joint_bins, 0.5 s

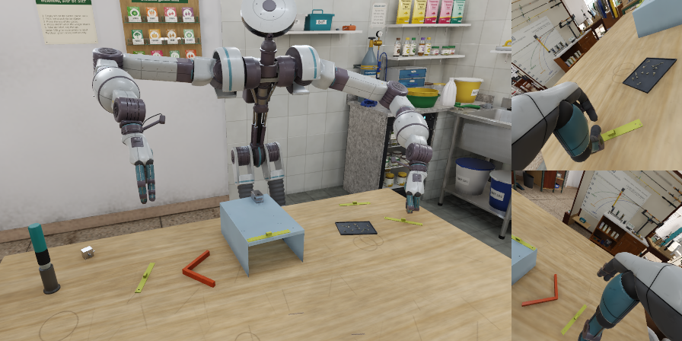R joints 37 99 -36 108 82 -39 20, 581 -605 309, 0 0 -100, 100 0 0, 119, tips 21 -13 152, 30 130 154, 6 130 154. L joints 55 71 -67 97 84 -29 -19, 631 416 55, 4 -3 -100, -81 59 -5, 1, tips 24 -42 133, 27 -74 135, 9 -54 92. Torso joints 530. Base. Camera 1628 -609 752, -88 31 -37, 33 94 -1

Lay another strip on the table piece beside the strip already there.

128 128 128 128 128 128 128 255 128 128 128 128 128 128 128 128 128 125 126 128 122 135 130 117 3 128 128 128 128 128 128 128 128 128 128 128 128 128
